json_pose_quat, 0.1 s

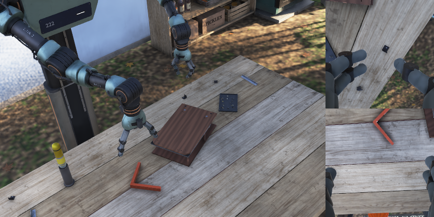R 619 -46 1068, 0 0 -100, 0 100 0, 126, tips 0 -75 146, 12 74 147, -12 74 147. L 269 474 954, 0 0 -100, -91 -40 0, 39, tips 0 30 144, 12 -27 145, -12 -27 145. Base. Camera 1488 -526 2012, -64 45 -63, 62 78 -8
{"right": {"position": [0.619, -0.046, 1.068], "rotation": [0.002, 0.000, -1.000, 0.000], "gripper": 0.126, "thumb": [0.000, -0.075, 0.146], "index": [0.012, 0.074, 0.147], "middle": [-0.012, 0.074, 0.147]}, "left": {"position": [0.269, 0.474, 0.954], "rotation": [0.001, 0.838, -0.546, -0.001], "gripper": 0.039, "thumb": [0.000, 0.030, 0.144], "index": [0.012, -0.027, 0.145], "middle": [-0.012, -0.027, 0.145]}, "base": [0.000, 0.000, 0.000]}

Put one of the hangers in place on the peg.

{"right": {"rotation": [0.001, 0.000, -1.000, 0.000]}, "left": {"position": [0.257, 0.482, 0.940], "rotation": [0.002, 0.908, -0.420, -0.001], "gripper": 0.050, "thumb": [0.000, 0.034, 0.146], "index": [0.012, -0.033, 0.147], "middle": [-0.012, -0.033, 0.147]}}
